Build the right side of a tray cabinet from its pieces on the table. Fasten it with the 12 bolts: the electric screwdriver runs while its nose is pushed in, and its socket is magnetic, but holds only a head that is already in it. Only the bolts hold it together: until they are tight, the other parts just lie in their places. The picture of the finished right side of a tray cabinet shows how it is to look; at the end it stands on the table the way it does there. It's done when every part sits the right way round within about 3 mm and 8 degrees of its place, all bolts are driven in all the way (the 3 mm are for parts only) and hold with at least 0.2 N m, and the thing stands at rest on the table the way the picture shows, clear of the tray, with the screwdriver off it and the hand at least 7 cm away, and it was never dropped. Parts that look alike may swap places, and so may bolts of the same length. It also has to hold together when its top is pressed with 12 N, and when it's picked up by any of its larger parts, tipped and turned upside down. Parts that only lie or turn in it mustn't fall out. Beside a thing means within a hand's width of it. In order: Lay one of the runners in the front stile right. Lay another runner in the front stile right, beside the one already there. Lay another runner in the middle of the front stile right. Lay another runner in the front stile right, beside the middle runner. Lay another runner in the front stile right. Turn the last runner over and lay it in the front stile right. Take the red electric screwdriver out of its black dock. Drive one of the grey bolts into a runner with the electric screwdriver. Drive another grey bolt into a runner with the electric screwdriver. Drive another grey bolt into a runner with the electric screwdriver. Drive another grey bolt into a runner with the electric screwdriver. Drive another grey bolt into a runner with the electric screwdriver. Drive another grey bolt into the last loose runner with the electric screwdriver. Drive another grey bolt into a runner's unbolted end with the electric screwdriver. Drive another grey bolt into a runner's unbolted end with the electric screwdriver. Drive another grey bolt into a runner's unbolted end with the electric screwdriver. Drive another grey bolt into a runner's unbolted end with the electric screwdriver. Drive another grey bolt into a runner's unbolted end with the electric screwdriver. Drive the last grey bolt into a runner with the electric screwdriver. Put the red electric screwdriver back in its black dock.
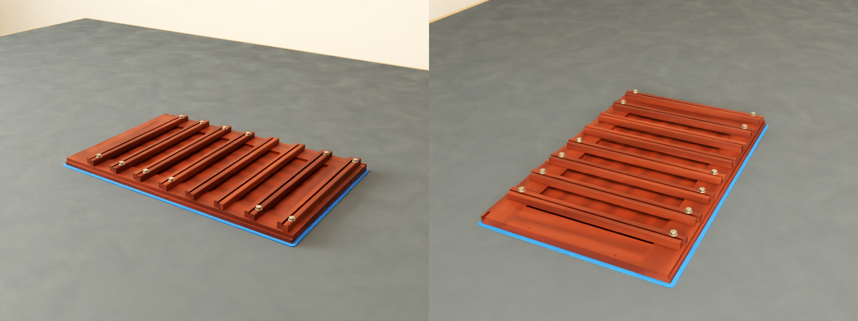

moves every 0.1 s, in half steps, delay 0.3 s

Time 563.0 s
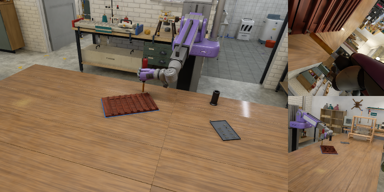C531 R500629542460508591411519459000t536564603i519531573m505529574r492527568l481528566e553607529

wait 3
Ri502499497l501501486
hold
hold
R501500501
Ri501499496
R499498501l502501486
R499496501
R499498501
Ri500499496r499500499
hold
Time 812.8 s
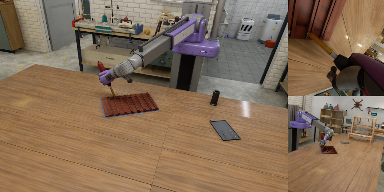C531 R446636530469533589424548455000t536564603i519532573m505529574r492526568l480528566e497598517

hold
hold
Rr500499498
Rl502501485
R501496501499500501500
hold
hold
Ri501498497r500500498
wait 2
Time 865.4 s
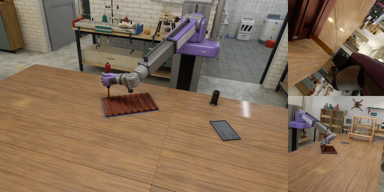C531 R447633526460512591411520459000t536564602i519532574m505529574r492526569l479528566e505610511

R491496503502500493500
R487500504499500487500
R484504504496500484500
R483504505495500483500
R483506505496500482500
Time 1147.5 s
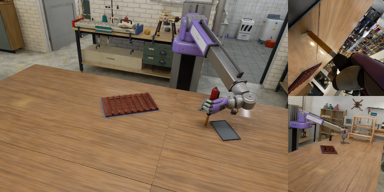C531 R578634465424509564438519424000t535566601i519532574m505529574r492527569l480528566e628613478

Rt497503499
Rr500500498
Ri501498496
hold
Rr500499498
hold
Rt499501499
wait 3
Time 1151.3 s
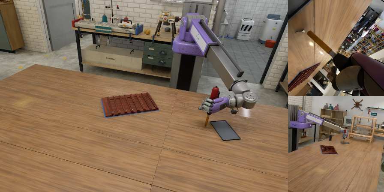C531 R578632464422509563440518422000t535564602i519532573m505529574r492527569l480528566e627611478

R503498492499460499500t497503499r499499498
R503498492499460499500
R503496492499458499500
R506496492499458499500i501499496
R506496492499458499500r500500498
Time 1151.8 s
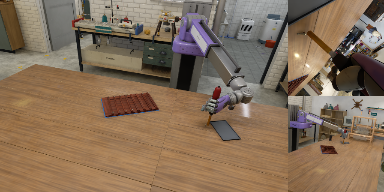C531 R579632460407509535467518407000t534565602i519531574m505529574r491526568l480528566e628611493

R504496493499458499500t498504498
R502498493499458499500
R500498494499460499500i502499496
R500498494499460499500
R500496494499458499500
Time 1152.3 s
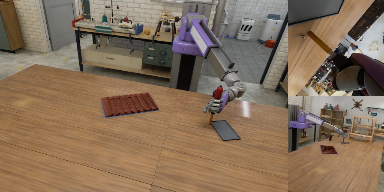C531 R580632456400509504498518402000t534565602i519532573m505529574r491526568l480528566e624610505

R502496493500458497500
R499496493500458497500t498504498i502498496
R500496492499458499500r501500498
R500496492499458499500t498502498
R499496493499462499500t499501499
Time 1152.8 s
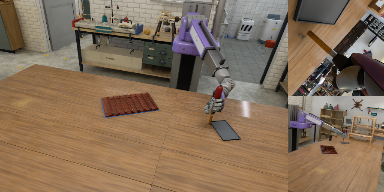C531 R581632453406509467534518408000t535565602i519532574m505529574r491526568l480528566e613610518

R497496494501468499500t499500500
R497498497501478499500i501498496
Rr499500498
hold
hold
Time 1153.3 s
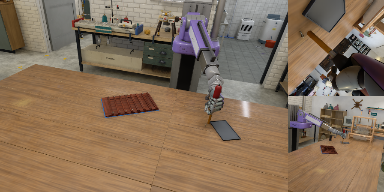C531 R582632449421509440561518423000t536564602i520531574m505529574r492526568l480528566e603609524

Ri501499496
R499496501501500499500
Rl501501486
hold
R497498503
hold
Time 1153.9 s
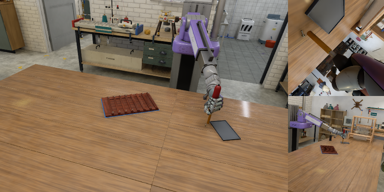C531 R582632449422509438563518424000t536564603i519531574m505529574r492526568l480528566e602609524

Ri500499496
Rl502501486
hold
Ri501500496
Rr500500499
hold
hold
hold
hold
hold
Ri501499497
hold
hold
Rl502502486
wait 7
Rr500499498
Rl502501486
hold
R494496500
R485496493
R479498487i501498497r500500498
R483504491
R492508497
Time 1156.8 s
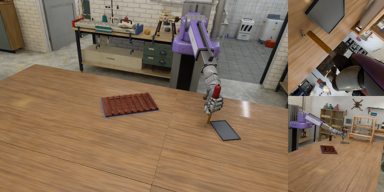C531 R582632449422509438563518424000t536564602i519532573m505529574r492526568l480528566e602609524

R496508501
R497506503
R499502504501504499500
R497500506501508499500i501499497
R494498508501514499500l501501486
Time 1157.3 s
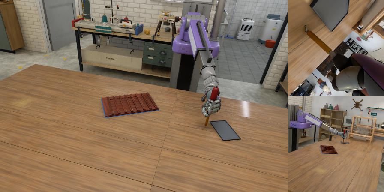C531 R579634447422509438563518424000t536564603i519531574m505529574r492526568l480528566e599611522

R491498511500518500500
R491500511500522500500r500501499
R491500511500522500500i501500496
R493500513501522499500
R493500513500522500500
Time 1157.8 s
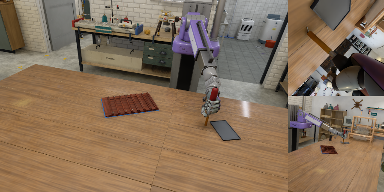C531 R578634448417509445556518419000t536564603i519531574m505529574r492526568l480528566e602611521

R493498513500522500500l502501486
R493498513501522501500r500500498
R494498511501522501500
R494496511501522501500
R494496511501522501500
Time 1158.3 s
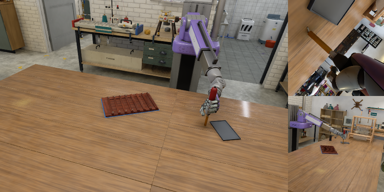C531 R576635451409510461540517410000t536564602i519532573m505529574r492527569l480528566e607611518

R493496513501522501500
R496498513500522500500i501499497r499499498
R496498513500522500500
R496498513500522500500l502502486
R496498513500522500500
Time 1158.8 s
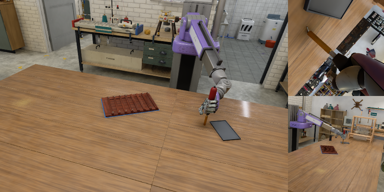C531 R574634454403510479523518404000t536564602i519532573m505529574r492526568l480528566e613611514

R497498511501522501500r500500498
R498498510501522501500
R498498513500522500500
R498500513500522500500
R498500513500522500500
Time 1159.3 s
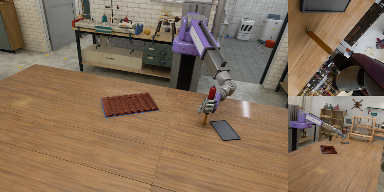C531 R573634458400510499503518402000t536564602i519532574m505529574r491526568l480528566e618612508

R498500513501522501500
R498500513501522501500
R501498513501520501500i501498497r501500498
R504498510501516501500
R510498510501512501500
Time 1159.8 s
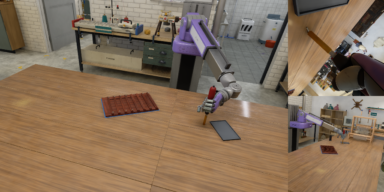C531 R573635461402510518484518403000t536564602i519532574m505529574r491526568l480528566e622612502

R515498507l502501486
R518498505
R517498503i501499496r500500499
R514498503
R510498502
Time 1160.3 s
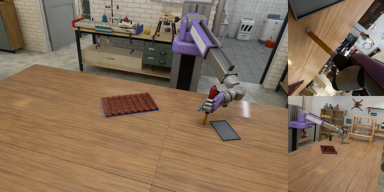C531 R576634464405510528474518405000t536564602i519531574m505529574r492526568l480528565e625613499

R507498502r499500498
R501494501
R500490500
R504486496
R510486493
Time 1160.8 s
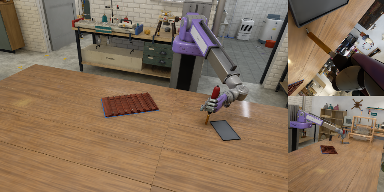C531 R578634464404509528474518405000t536564602i519531574m505529574r492526569l480528565e627613499

R514488492499500499500i501500496
R513490493
hold
hold
Rr500500498
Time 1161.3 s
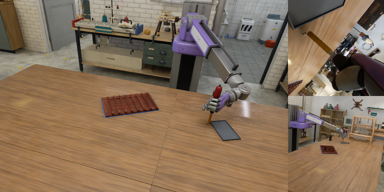C531 R580632462404509528474518405000t536564602i519531574m505529574r491526568l480528566e629611498

hold
hold
hold
Ri501499496
hold
hold
Rr501499498
hold
hold
Rr500500498
hold
hold
hold
Rr499500498
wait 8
Rl501501486
hold
hold
Rr500501499
hold
Rl502502486
Ri500498496
hold
Rr500500498
R500496500499494499500
R500496500499488499500
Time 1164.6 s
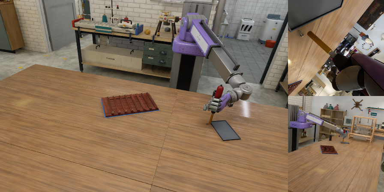C531 R581632462404509528474518405000t536564602i519531573m505529574r492527569l480528566e630611497

R501496499499476499500r500499498
R501496499500468497500i501499497
R503496497500462497500
R501498496499462499500
R501498496499460499500
R500496497500460497500
